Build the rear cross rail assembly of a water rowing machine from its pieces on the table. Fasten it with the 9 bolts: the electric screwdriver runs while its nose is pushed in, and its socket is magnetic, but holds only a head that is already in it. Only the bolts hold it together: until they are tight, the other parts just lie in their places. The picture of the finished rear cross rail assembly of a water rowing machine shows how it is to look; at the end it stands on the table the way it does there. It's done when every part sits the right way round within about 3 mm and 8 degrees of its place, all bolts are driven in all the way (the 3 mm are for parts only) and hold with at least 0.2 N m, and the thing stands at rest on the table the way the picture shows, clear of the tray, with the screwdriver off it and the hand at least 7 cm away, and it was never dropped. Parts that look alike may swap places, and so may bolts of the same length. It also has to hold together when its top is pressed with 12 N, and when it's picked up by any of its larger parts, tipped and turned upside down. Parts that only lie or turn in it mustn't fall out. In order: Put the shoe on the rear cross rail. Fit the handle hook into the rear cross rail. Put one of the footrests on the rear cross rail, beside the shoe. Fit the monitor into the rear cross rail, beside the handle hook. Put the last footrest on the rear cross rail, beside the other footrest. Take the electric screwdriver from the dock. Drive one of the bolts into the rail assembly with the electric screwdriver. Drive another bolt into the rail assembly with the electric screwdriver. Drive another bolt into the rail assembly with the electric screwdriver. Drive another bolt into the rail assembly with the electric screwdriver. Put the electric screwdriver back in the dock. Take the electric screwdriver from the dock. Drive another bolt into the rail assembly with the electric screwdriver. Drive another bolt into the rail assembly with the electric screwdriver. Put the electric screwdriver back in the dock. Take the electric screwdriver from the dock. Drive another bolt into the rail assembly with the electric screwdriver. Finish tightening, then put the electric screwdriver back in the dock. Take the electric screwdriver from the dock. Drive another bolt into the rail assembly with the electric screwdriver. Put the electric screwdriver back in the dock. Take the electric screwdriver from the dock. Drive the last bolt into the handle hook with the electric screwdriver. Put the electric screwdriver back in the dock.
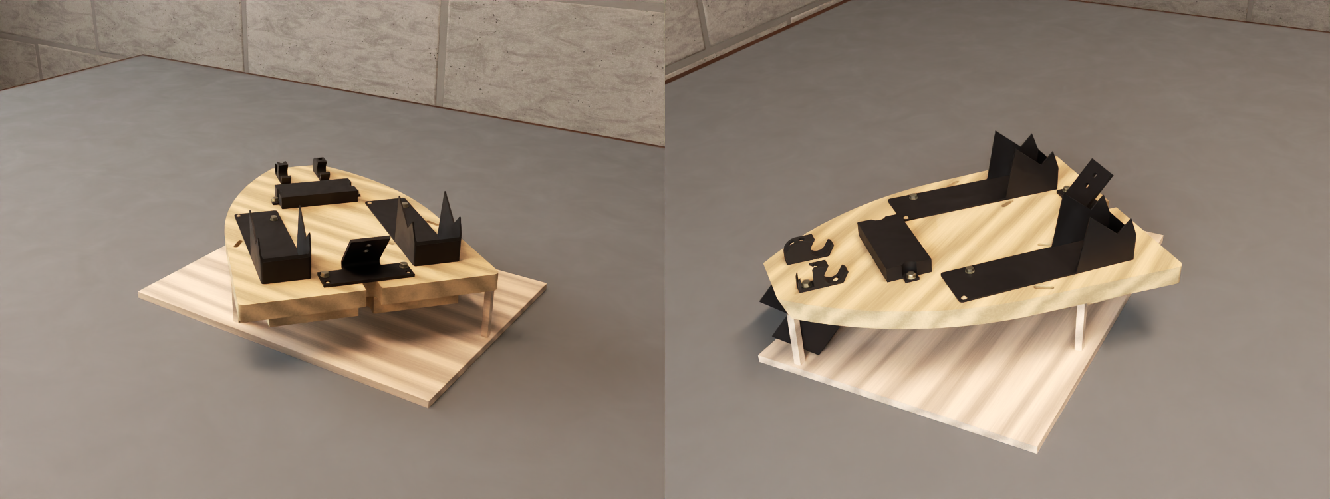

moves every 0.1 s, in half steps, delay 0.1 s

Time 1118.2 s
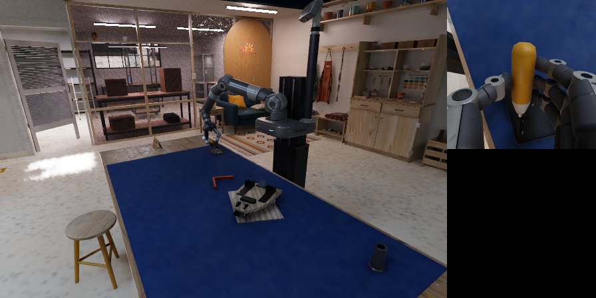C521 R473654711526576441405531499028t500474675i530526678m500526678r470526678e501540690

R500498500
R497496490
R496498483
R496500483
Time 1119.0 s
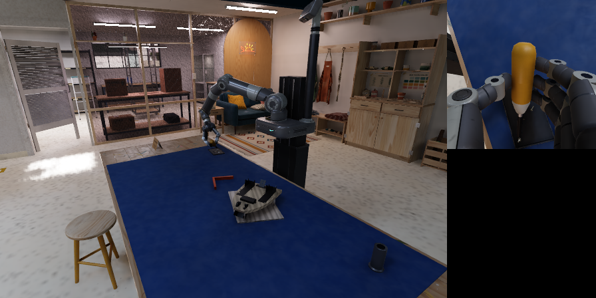C521 R473655708526576441405531499028t500474675i530526678m500526678r470526678e500539688

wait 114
Ri500487495
hold
hold
Ri500487496
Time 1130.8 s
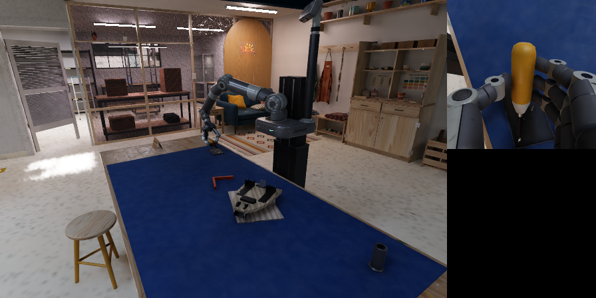C521 R473655709526576441405531499028t500474675i530525677m500526678r470526678e500539688

hold
hold
hold
hold
hold
hold
hold
hold
hold
hold
hold
hold
hold
hold
hold
hold
hold
hold
hold
hold
hold
hold
hold
hold
hold
hold
hold
hold
hold
hold
hold
hold
Ri500488496
hold
hold
hold
hold
hold
hold
hold
hold
hold
hold
hold
hold
hold
hold
hold
hold
hold
hold
hold
hold
hold
hold
hold
hold
hold
Ri500488497
hold
hold
Rm500488496
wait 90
Rr500486495
hold
hold
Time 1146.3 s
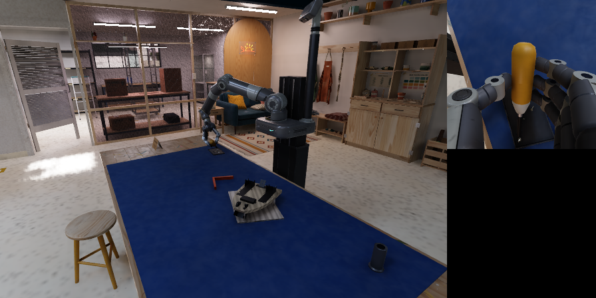C521 R473655709526576441405531499028t500474675i530526678m500526678r470526678e500539688

hold
hold
hold
hold
hold
hold
hold
hold
hold
hold
hold
hold
hold
hold
hold
hold
hold
hold
hold
hold
hold
hold
hold
Ri500487496
hold
hold
hold
hold
hold
hold
hold
hold
Rm500489497
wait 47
Rr500487496
hold
hold
hold
hold
hold
hold
hold
hold
hold
hold
hold
hold
hold
hold
hold
hold
hold
hold
hold
hold
hold
hold
hold
hold
R502494499
R500488497
R505484493500494500500
R512484490500488500500
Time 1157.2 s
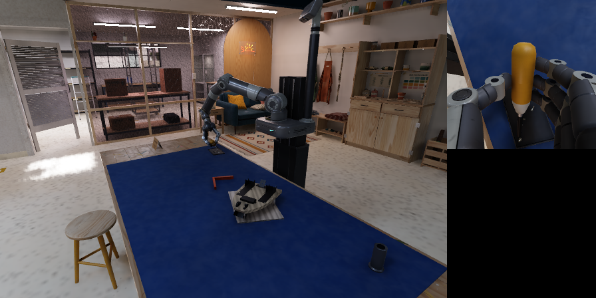C521 R473654708526576440405531499028t500474675i530526678m500526678r470526678e500538688

R521486491501480502500
R526490491500472500500
R532494492500468500500
R535498492500466500500
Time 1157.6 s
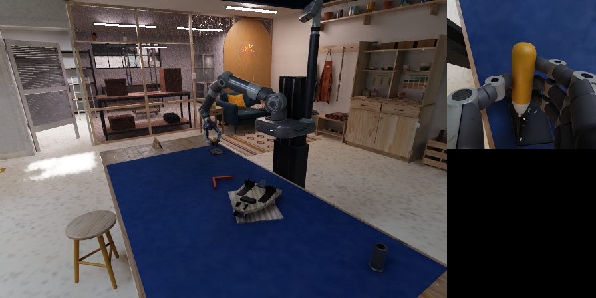C521 R477651706534576445406531485028t500474675i530526678m500526678r470526678e500534685

R537498495500464500500
R536498496500464500500
R536498499500464500500
R535498502500464500500
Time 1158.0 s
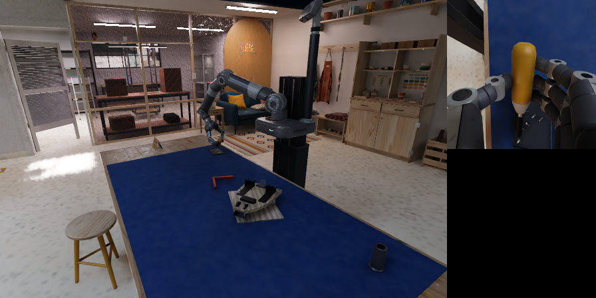C521 R485651705547577456413530460028t500474675i530526678m500526678r470526678e500530681

R535496505500466500500
R534498506502466499500
R530498509502464499500
R530498511500464500500e498484473
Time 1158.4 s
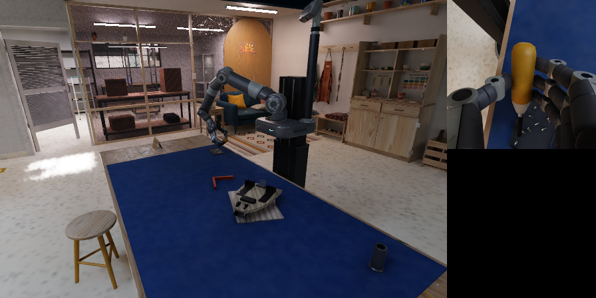C521 R494651707557577470427530438028t500474675i530526678m500526678r470526678e499526676

R530498514500466500500
R527496514500466500500
R526496515500464500500
R526498515500464500500
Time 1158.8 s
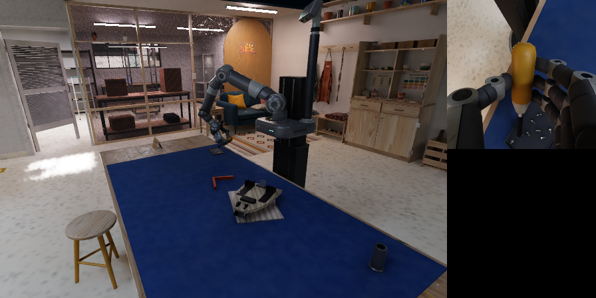C521 R500651710563577486446529421028t500474675i530526678m500526678r470526678e499522671

R522498518501466502500
R521498519500466500500
R519496520500464500500
R518496522500464500500
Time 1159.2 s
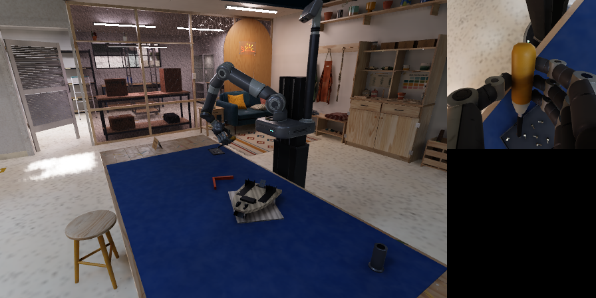C521 R506651715564577505473529408028t500474675i530526678m500526678r470526678e501517666

R516498523500466500500
R513500523500470500500
R510504518500474500500
R507510512500482500500
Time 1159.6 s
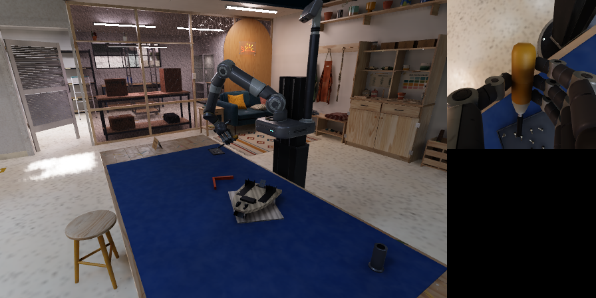C521 R509651721560577521497528404028t500474675i530526678m500526678r470526678e501515663

R504512505501490502500
R501512502
R500506500500498500500
R500502500
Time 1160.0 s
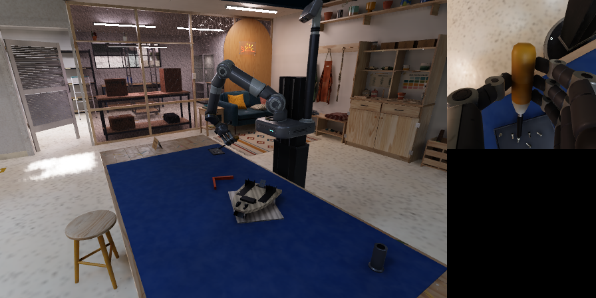C521 R510654722559577525503529404028t500474675i530526678m500526678r470526678e500516663

hold
hold
hold
Rm500488496
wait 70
Rr500486495
hold
hold
hold
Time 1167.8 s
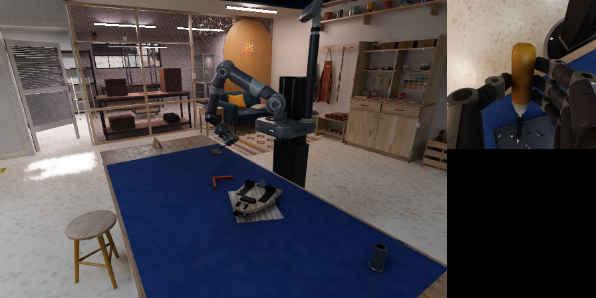C521 R510654722559577525504528404028t500474675i530526678m500526678r470526678e500516663

hold
hold
hold
hold
hold
hold
hold
hold
hold
hold
hold
hold
hold
hold
hold
hold
hold
hold
hold
hold
hold
hold
hold
hold
hold
hold
hold
hold
hold
hold
hold
hold
hold
hold
hold
Rm500489497
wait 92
Rr500487496
hold
hold
hold
hold
hold
hold
hold
hold
hold
hold
hold
hold
hold
hold
Rm500488496
hold
hold
hold
hold
hold
hold
hold
hold
hold
hold
hold
hold
hold
hold
hold
hold
hold
hold
hold
hold
hold
hold
hold
hold
hold
hold
hold
hold
hold
hold
hold
hold
hold
hold
hold
hold
hold
hold
hold
hold
hold
hold
hold
hold
hold
hold
hold
hold
R497502505501498502500
R492508509500494503500
R491510508
R490508503
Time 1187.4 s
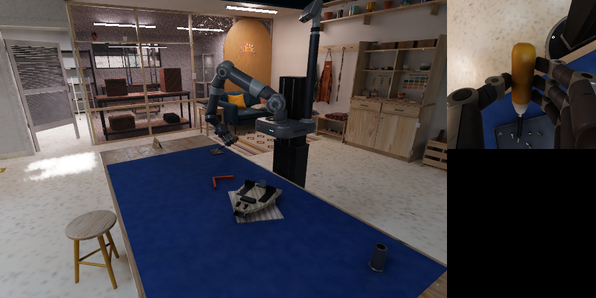C521 R509656723557578526506528404028t500474675i530526678m500526678r470526678e500517664

R490506500
R493502501
R493500501
R490500500
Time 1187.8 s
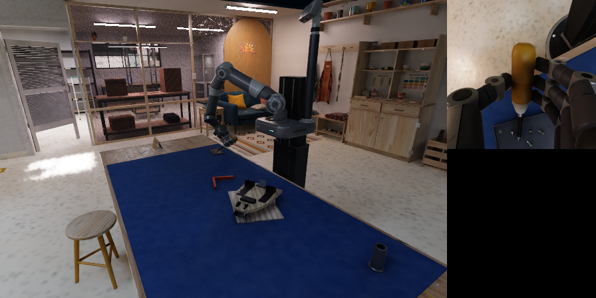C521 R507657724557578526506528404028t500474675i530526678m500526678r470526678e499519664

R487500500
R487498500
R486500501
R483500504
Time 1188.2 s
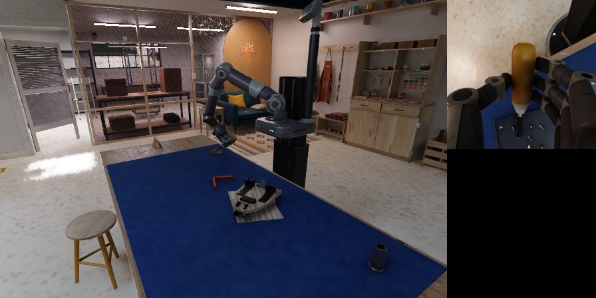C521 R504657724557578526506528404028t500474675i530526678m500526678r470526678e499519664

R480500504
R480500501
R477498501
R477498501
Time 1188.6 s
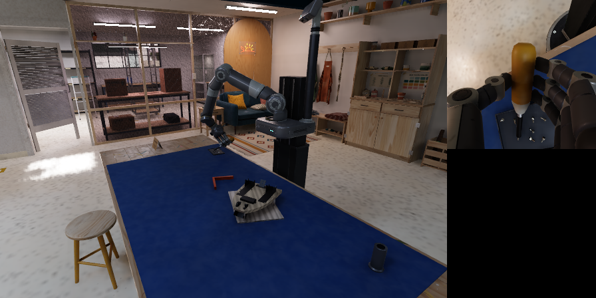C521 R500658724557578526506528404028t500474675i530526678m500526678r470525678e498521664

R478498502
R481498502
R483498501
R487498503
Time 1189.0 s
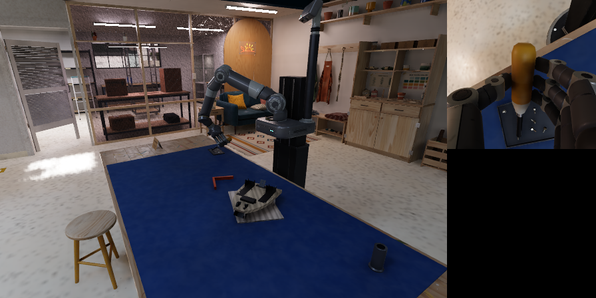C521 R495657725557578526506528404028t500474675i530526678m500526678r470526678e496523665

R488498502
R491498502
R492498494500506500500
R492500484500516500500
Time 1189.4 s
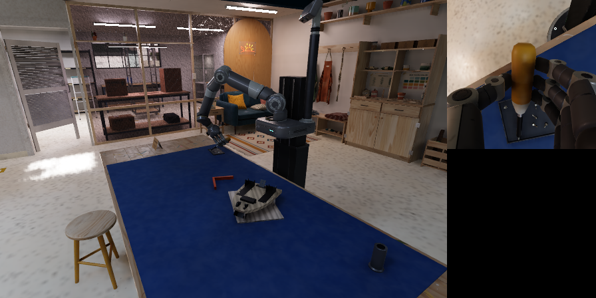C521 R493657725557578526505528404028t500474675i530526678m500526678r470526678e496524665

R490500475500524500500
R487498469500532500500
R485498469500536500500
R483498473499536498500
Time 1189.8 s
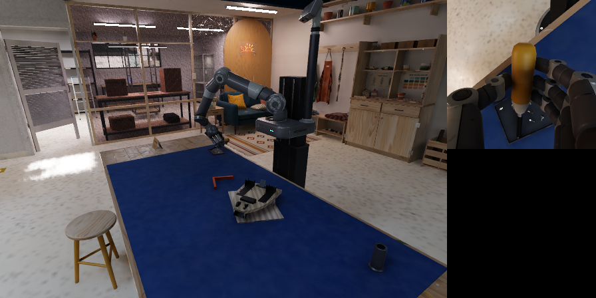C521 R490657718562578512482529406028t500474675i530526678m500526678r470525678e495528667

R481498474499536498500
R480498473500536500500
R478500477500536500500
R478502479498536501500
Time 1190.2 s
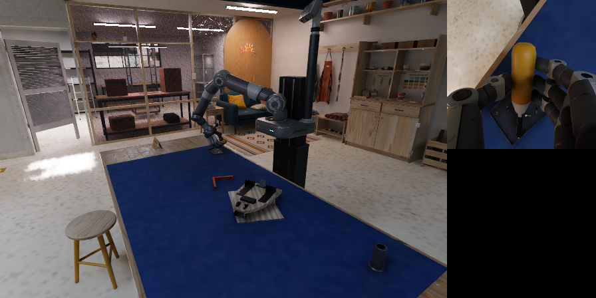C521 R486657713563578497460529413028t500474675i530526678m500526678r470525678e494531669

R482500484498530501500m500489497
R486500493500520500500
R492500499499510498500
R495500507
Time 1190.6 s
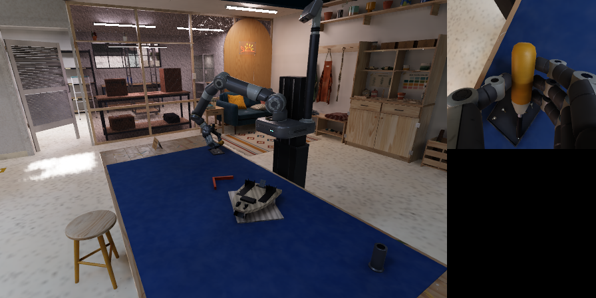C521 R482658710561578484443529423028t500474675i530526678m500526678r470525677e494535674

R498498510500502500500
R498498510
R496498508
R498498510
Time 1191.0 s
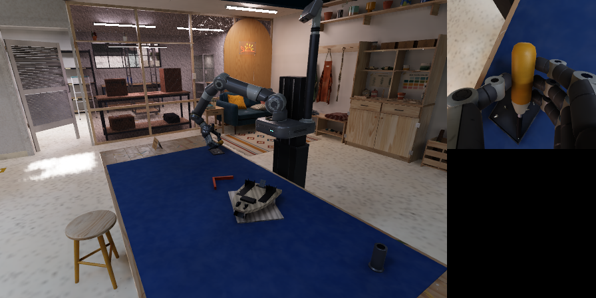C521 R481657712561578484442529423028t500474675i530526678m500526678r470525677e494536674

R505498512500490500500
R514498517500478500500
R518498522500470500500e496490483
R519496526500468500500
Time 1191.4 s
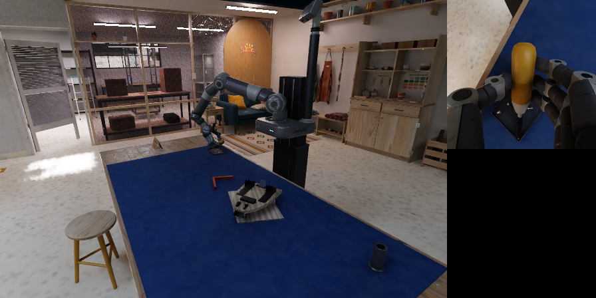C521 R484658716562578492454528416028t500474675i530526678m500526678r470525677e494535673

R514494517500476500500
R509494505
R507494496
R508490494
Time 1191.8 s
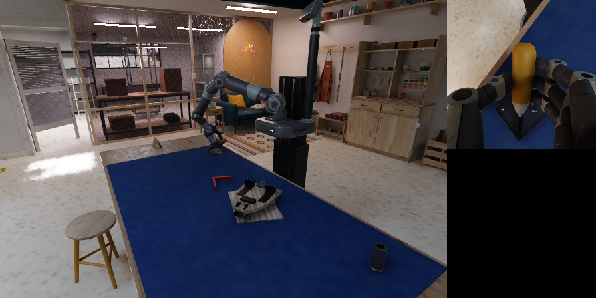C521 R486657718563578499463528411028t500474675i530526678m500526678r470526678e494532671

R511488491
R514488491
R511490494
R503494497
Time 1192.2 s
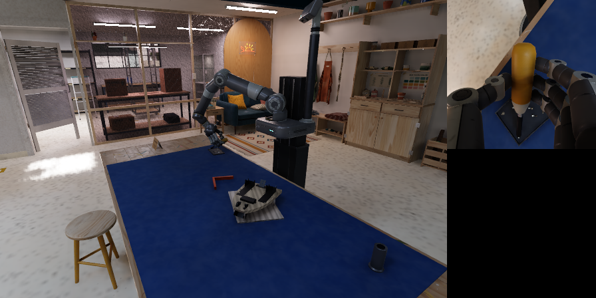C521 R489655717563578499463528412028t500474675i530526678m500526678r470526678e495530670

hold
hold
hold
hold
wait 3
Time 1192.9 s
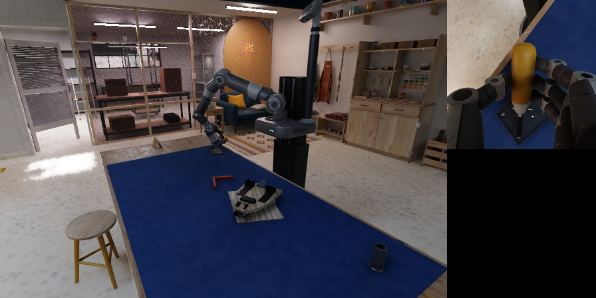C521 R489655716563578499463528412028t500474675i530526678m500526678r470526678e495529670

hold
hold
hold
hold
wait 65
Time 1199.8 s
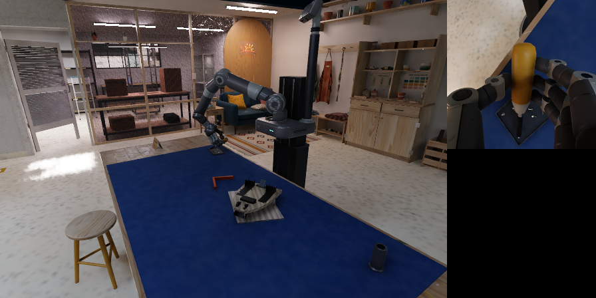C521 R489655716563578499463528412028t500474675i530526678m500526678r470526678e495529670

hold
hold
hold
hold
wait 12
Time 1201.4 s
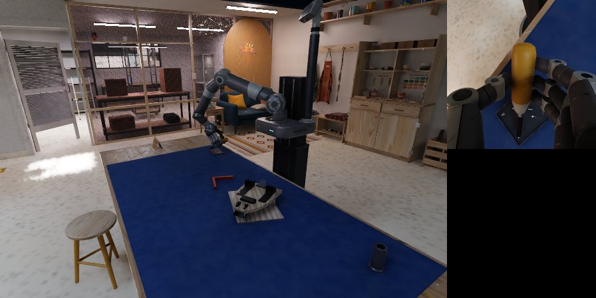C521 R489655716563578499463528412028t500474675i530526678m500526678r470526678e495529670

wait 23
Ri500486495
hold
hold
hold
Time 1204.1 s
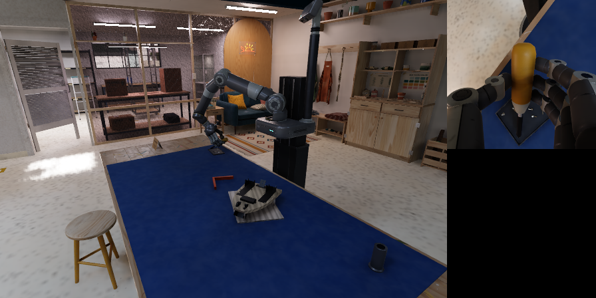C521 R489655716563578499463528412028t500474675i530525678m500526678r470526678e495529670

hold
hold
hold
hold
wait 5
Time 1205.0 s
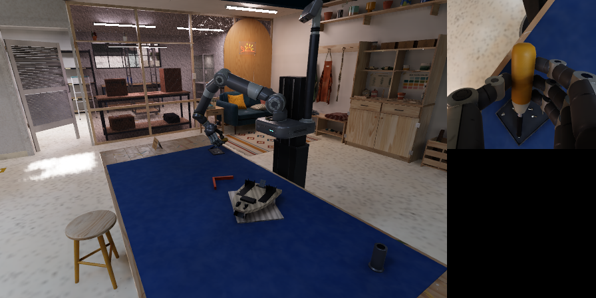C521 R489655716563578499463528412028t500474675i530525678m500526678r470526678e495529670

hold
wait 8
Ri500487496
hold
hold
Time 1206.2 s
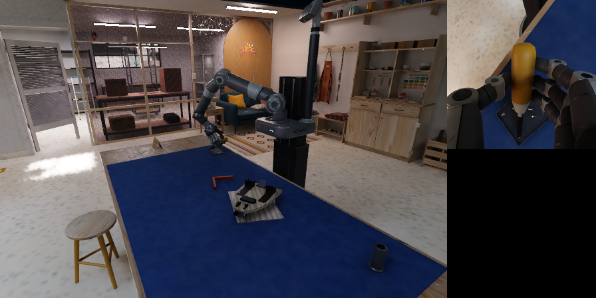C521 R489655716563578499463528412028t500474675i530526678m500526678r470526678e495529670

hold
hold
hold
hold
Rm500488496
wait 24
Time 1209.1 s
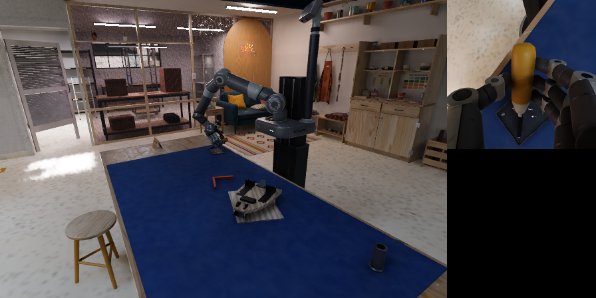C521 R489655716563578499463528412028t500474675i530525678m500526678r470526678e495529670

hold
hold
hold
hold
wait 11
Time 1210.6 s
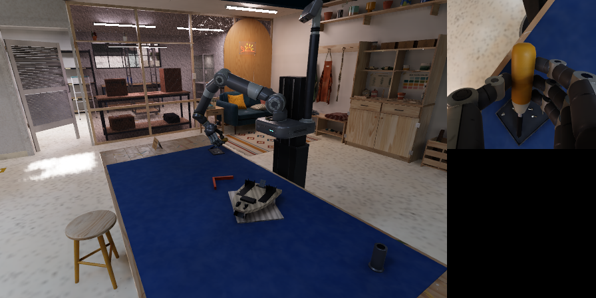C521 R489655716563578499463528412028t500474675i530525678m500526678r470526678e495529670

hold
hold
hold
hold
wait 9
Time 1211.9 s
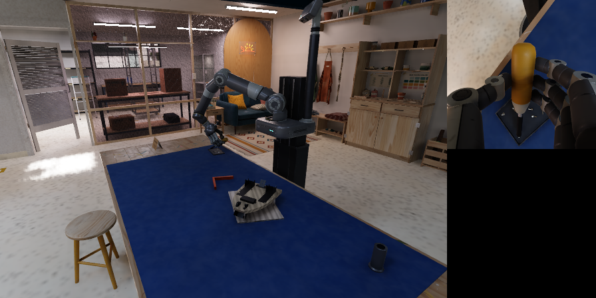C521 R489655716563578499463528412028t500474675i530525678m500526678r470526678e495529670

hold
hold
hold
hold
Rr500486495
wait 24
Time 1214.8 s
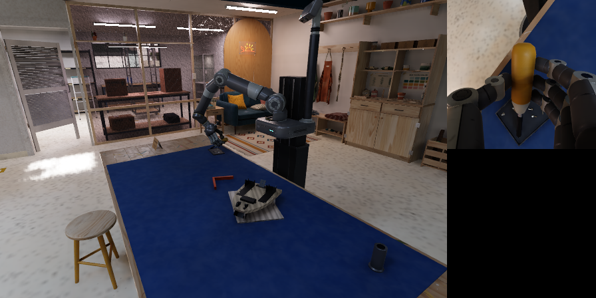C521 R489655716563578499463528412028t500474675i530525678m500526678r470525678e495529670

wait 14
Ri500488496
hold
hold
hold
hold
hold
hold
hold
hold
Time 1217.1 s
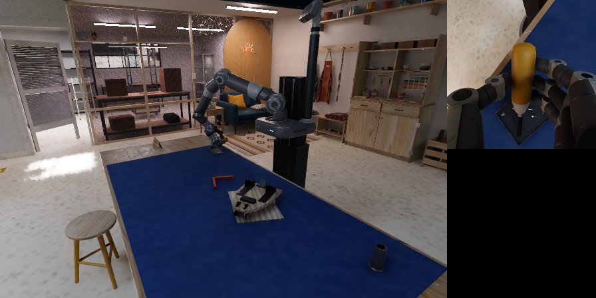C521 R489655716563578499463528412028t500474675i530526678m500526678r470525678e495529670

hold
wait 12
R499492496
R497484490499500498500
R496474470496502498500
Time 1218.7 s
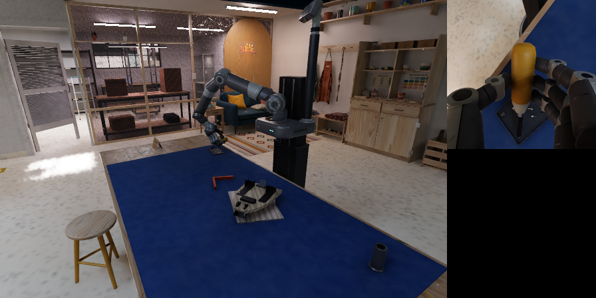C521 R489654716563578499463528412028t500474675i530526678m500526678r470525678e496529670

R495466450494502499500
R491464432492502499500
R488464419489502496500
R487468412488504495500
